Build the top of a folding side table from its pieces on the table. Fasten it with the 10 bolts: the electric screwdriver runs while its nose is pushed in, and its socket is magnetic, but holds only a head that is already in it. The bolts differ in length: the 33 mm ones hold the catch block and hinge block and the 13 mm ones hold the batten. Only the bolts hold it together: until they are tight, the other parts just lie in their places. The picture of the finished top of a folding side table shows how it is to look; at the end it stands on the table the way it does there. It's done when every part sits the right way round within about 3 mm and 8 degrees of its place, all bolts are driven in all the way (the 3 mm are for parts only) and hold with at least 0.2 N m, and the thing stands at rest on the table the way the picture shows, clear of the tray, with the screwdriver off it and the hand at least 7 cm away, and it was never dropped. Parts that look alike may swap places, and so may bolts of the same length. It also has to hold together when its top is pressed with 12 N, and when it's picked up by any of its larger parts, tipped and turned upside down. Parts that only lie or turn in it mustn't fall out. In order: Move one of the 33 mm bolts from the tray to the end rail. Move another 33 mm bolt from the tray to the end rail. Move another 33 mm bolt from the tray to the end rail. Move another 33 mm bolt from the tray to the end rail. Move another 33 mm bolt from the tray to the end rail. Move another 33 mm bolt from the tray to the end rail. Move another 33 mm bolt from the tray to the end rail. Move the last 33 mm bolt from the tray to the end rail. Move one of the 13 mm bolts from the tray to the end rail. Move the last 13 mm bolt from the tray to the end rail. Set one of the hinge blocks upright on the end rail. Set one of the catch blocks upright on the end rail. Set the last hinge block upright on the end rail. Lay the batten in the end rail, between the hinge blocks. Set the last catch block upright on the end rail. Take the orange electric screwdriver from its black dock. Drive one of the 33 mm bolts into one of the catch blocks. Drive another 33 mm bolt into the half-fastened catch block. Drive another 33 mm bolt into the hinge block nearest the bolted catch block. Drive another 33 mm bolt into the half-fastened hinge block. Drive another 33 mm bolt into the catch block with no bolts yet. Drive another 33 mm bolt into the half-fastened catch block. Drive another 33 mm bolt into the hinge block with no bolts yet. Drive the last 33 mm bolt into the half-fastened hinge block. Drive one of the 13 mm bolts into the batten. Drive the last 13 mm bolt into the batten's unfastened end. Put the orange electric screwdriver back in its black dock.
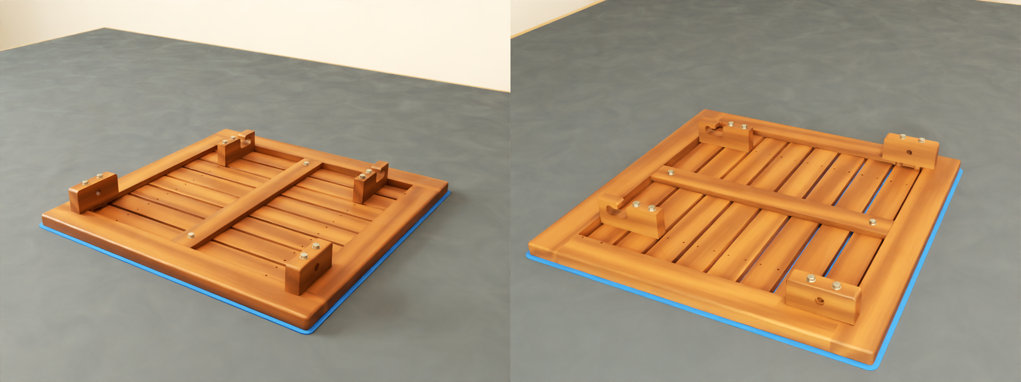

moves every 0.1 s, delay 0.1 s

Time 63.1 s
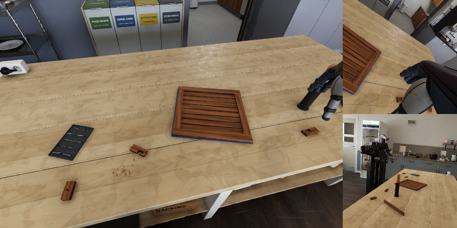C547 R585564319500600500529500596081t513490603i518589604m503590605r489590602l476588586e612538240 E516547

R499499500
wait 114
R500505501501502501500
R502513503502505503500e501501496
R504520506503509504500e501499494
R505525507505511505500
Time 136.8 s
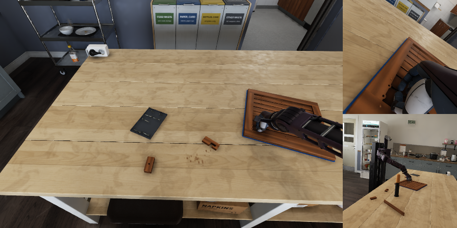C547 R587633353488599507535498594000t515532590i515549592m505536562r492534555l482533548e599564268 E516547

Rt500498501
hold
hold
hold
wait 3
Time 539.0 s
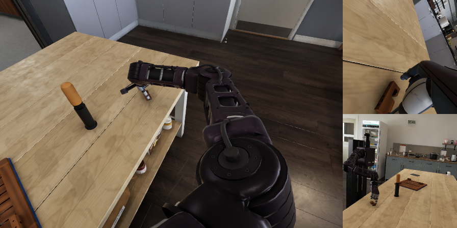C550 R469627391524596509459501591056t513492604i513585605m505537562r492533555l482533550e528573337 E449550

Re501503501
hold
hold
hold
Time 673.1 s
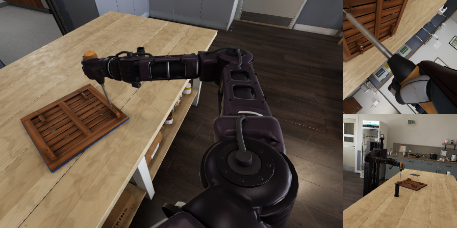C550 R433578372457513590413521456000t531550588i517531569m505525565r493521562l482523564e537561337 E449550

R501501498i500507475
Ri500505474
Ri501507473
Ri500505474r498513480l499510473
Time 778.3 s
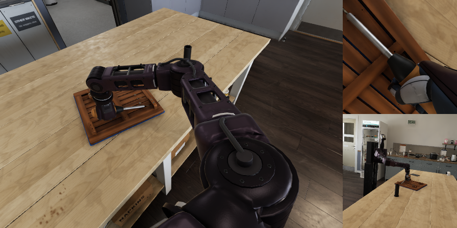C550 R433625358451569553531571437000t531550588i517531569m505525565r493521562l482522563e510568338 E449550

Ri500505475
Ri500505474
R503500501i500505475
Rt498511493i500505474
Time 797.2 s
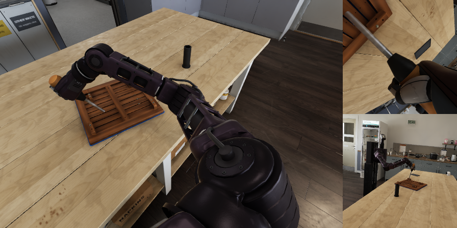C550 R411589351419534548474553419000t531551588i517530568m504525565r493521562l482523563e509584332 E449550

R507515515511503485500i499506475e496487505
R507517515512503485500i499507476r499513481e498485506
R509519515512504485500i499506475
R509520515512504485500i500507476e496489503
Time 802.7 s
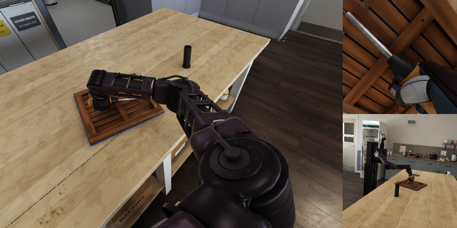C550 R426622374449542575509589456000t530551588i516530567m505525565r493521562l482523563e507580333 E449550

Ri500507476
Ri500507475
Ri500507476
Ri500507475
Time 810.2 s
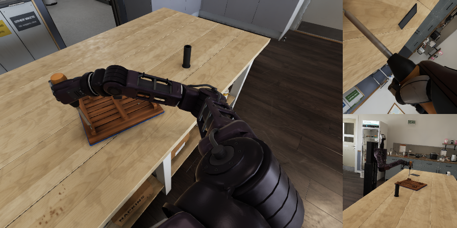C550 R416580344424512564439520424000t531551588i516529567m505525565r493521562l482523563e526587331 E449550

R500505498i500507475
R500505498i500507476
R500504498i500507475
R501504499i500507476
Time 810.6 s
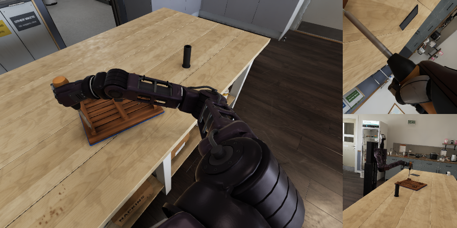C550 R416583343424512564439520424000t531551588i516529567m505525565r493521562l482523563e526588330 E449550

R501504499i500507475
R500504499i500507476
R500503498i500507475
R500502498i500507476
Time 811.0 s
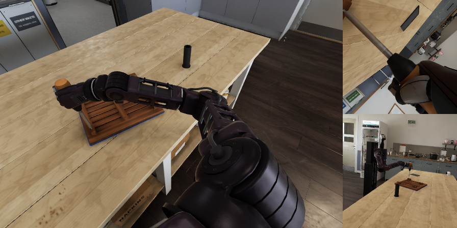C550 R416585343424512564439520424000t531551588i516529567m505525565r493521562l482523563e527589330 E449550

Ri500507475
Ri500507476
Ri500507475
Ri500507476r499514482
Ri500507475
Ri500507476
Ri500507475
Ri500507476
Ri500507475
R501501499i500507476r498513481
R501502499i500507475
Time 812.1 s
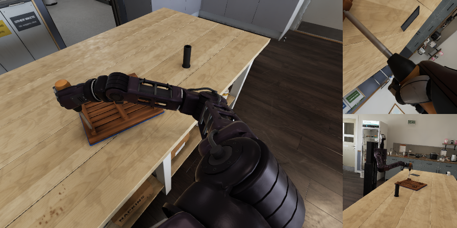C550 R416585343424512564439520424000t531551588i516529567m505525565r493522562l482523563e526589330 E449550

R501503499i500507476
R500504498i500507475
Ri500507476
R500504499i500507475
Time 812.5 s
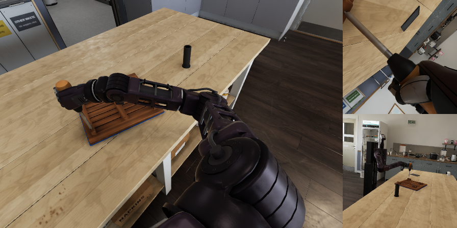C550 R416585344424512564439520424000t531551588i516529567m505525565r493522562l482523563e526589330 E449550

Ri500507476
Ri500507475
R500504499i500507476
Ri500507475
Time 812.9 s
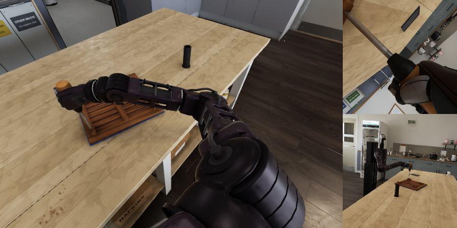C550 R416586344424512564439520423000t531551588i516529567m505525565r493521562l482523563e526589330 E449550

Ri500507476
R500504498i500507475
Ri500507476
R501504499i500507475
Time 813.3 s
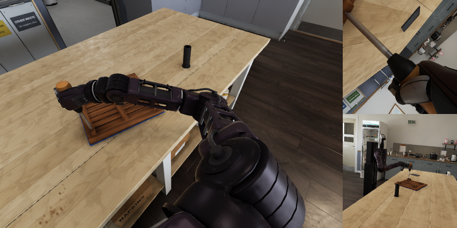C550 R416586344424512564439520424000t530551588i516529567m505525565r493522562l482523563e526590330 E449550

R501504499i500507476
Ri500507475
R500505499i500507476
Ri500507475
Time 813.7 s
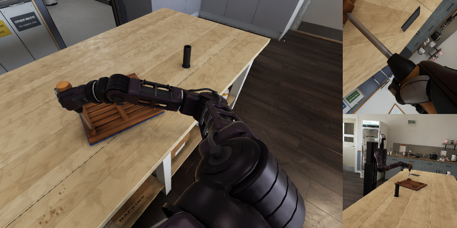C550 R416586344424512564439519423000t531551588i516529567m505525565r493521562l482523563e527590330 E449550

Ri500507476
Ri500507475
Ri500507476
Ri500507475
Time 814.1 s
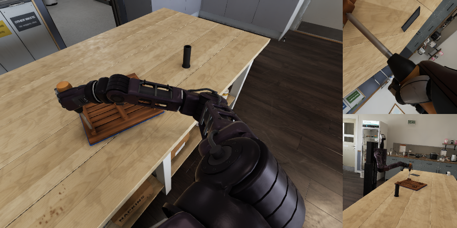C550 R416587344424512564439519423000t530551588i516529567m505525565r493521562l482523563e527590330 E449550

Ri500507476
R500504498i500507475
Ri500507476
Ri500507475
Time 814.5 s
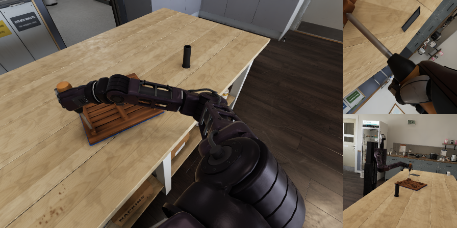C550 R416587344424512564439520424000t530551588i516529567m505525565r493522562l482523563e527590330 E449550

R500505499i500507476
Ri500507475
Ri500507476
Ri500507475
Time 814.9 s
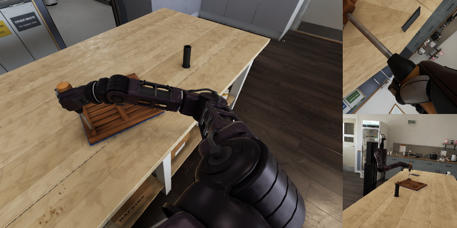C550 R416587344424512564439520423000t530551588i516529567m505525565r493522562l482523563e526590330 E449550

Ri500507476
Ri500507475
Ri500507476
Ri500507475
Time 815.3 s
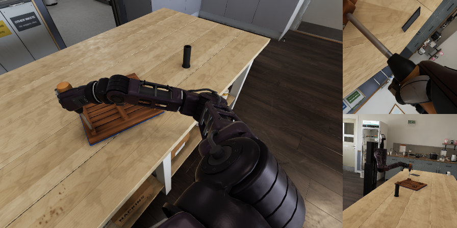C550 R416587344424512564439520423000t530551588i516529567m505525565r493522562l482523563e527590330 E449550

R501504498i500507476r499513481
Ri500507475
R500504499i500507476
R500505499i500507475
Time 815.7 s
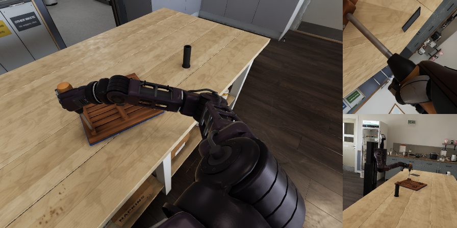C550 R416587344424512564439520424000t531551588i516529567m505525565r493522562l482523563e527590329 E449550

Ri500507476
Ri500507475
Ri500507476
Ri500507475
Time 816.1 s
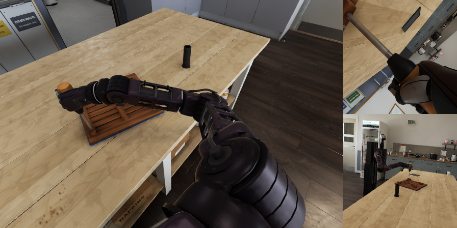C550 R416587344424512564439519423000t531551588i516529567m505525565r493522562l482523563e527590330 E449550

Ri500507476
Ri500507475
Ri500507476
R500504498i500507475
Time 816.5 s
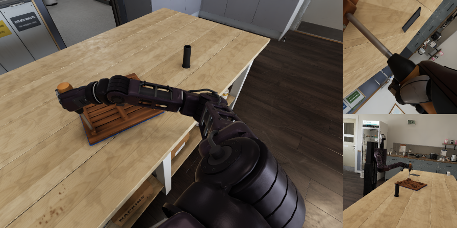C550 R416588344424512564439519423000t531551588i516529567m505525565r493522562l482523563e527590329 E449550

Ri500507476
Ri500507475
R500505499i500507476
Ri500507475
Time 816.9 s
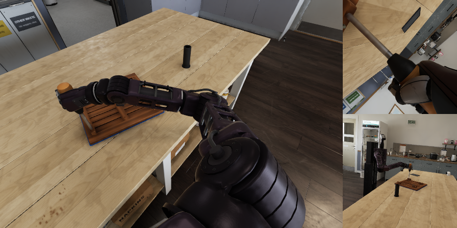C550 R416588344424512564439520423000t530551588i516529567m505525565r493522562l482523563e527590329 E449550

Ri500507476
Ri500507475
Ri500507476
Ri500507475
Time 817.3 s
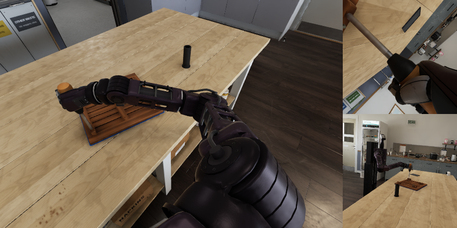C550 R416588344424512564439520423000t530551588i516529567m505525565r493522562l482523563e527590330 E449550

Ri500507476
Ri500507475e509452522
Ri500507476r498513480
hold
hold
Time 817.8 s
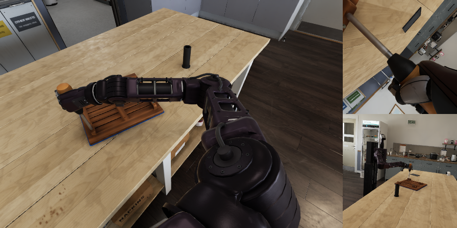C550 R416588344424512564439520424000t530551588i516529567m505525565r493521562l482522563e528579335 E449550

hold
hold
hold
hold
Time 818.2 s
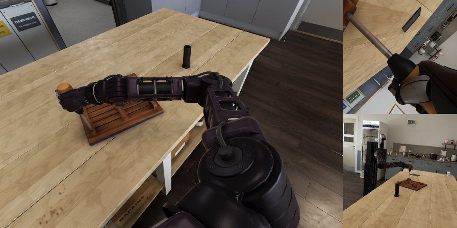C550 R416588344424512564439520423000t530551588i516529567m505525565r493521562l482523563e528578335 E449550

hold
hold
hold
Rr499513481
hold
hold
hold
hold
hold
hold
hold
hold
Ri501507476
hold
hold
hold
Ri500507476
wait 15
Ri499507476
hold
hold
hold
Ri500507476
hold
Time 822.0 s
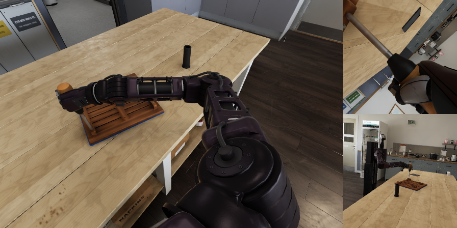C550 R416588344424512564439520423000t530551588i516529567m505525565r493521562l482523563e528578335 E449550

hold
R501504498
R501501498
R501496498
R500492498500500498500
R500490498501500497500
R499487497503499496500
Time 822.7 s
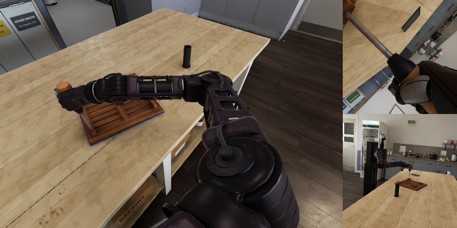C550 R416587343424512564439520424000t530551588i516529567m505525565r493521562l482523563e529577335 E449550

R497489497504499493500
R497494502505499490500
R501499508507498487500i501507476
R505502513508498485500
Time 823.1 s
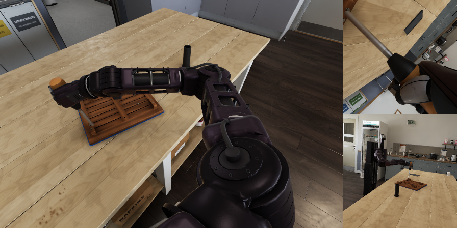C550 R415583344425515564442530424000t530551588i516529567m505525565r493521562l482523563e526571337 E449550

R508505514508498484500
R509507515508498484500i500507476
R509509516508498484500
R509511516508499484500
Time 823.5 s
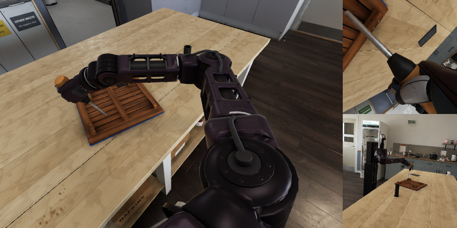C550 R418586350427524564453551428000t531551588i517529567m505525565r493521562l482523563e525563339 E449550

R509515516508499484500e495491501
R509517516508498484500
R509518516508499484500
R509519514507499485500
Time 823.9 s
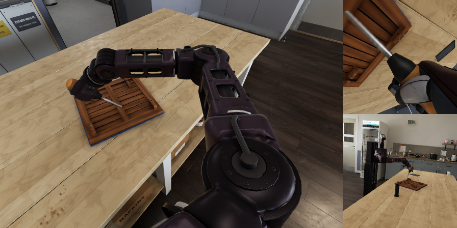C550 R422594358432532566469569434000t531551588i517529567m505525565r493521562l482523563e523561339 E449550

R507519511506499486500
R505521508505499489500
R503524505504500492500
R502522502503500494500
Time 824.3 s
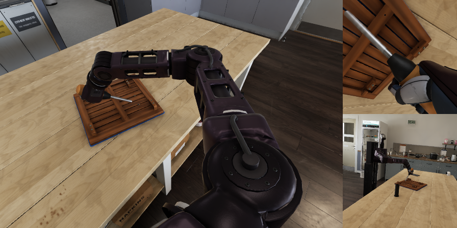C550 R425603364437538568484579441000t531551588i517529567m505525565r493521562l482523563e519561339 E449550

R501518499
R501510498
R501503498500500499500
hold
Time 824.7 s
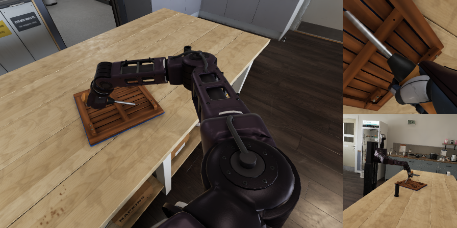C550 R425611365439539569488582443000t531551588i517529567m505525565r493521562l482523563e517564339 E449550

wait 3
Rr498514481
hold
Ri499507476
hold
R500498498500500500500
R500499499500500501500i500507476
R501501499
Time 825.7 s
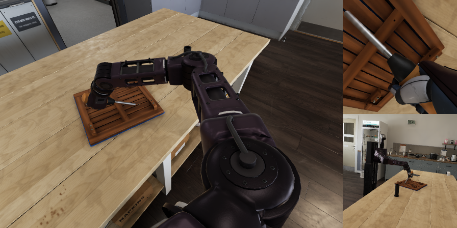C550 R425611365439540569489582444000t531551588i516529567m505525565r493521562l482523563e517564339 E449550

R503502500500500501500
R504501501
R505499502
R507499503
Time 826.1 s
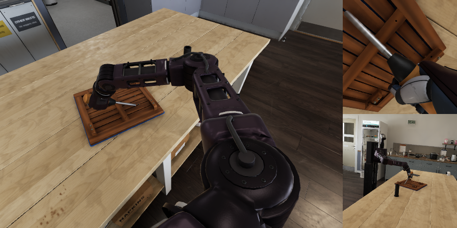C550 R426613365439538569487582444000t531551588i516529567m505525565r493521562l482523563e518565339 E449550

R509499503
R510499504
R511498505
R512499505
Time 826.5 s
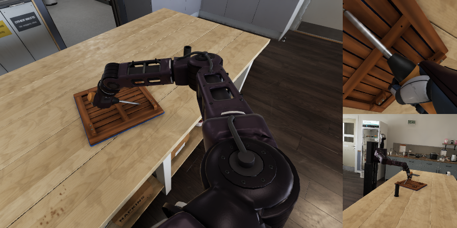C550 R430613367439538569487582444000t531551588i516529567m505525565r493521562l482523563e521565339 E449550

R511499505
R510498505
R508497503499500500500
R505496501499500501500
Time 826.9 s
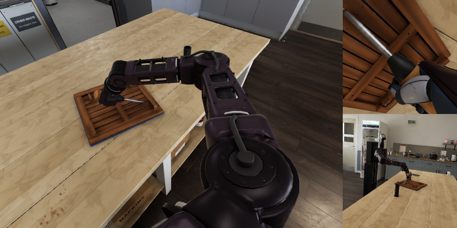C550 R434613370439538569487582444000t531551588i516529567m505525565r493521562l482523563e525564339 E449550

R503496500499500502500i501507476
R502496500498500502500
R503495500498500502500
R503495500498500503500
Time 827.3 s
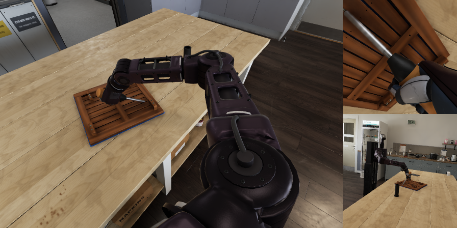C550 R436612371438538568485580442000t531551588i517529567m505525565r493521562l482523563e527564339 E449550

R503495500
R502495500499500502500
R502495500498500503500
R503495500498500503500i500507476
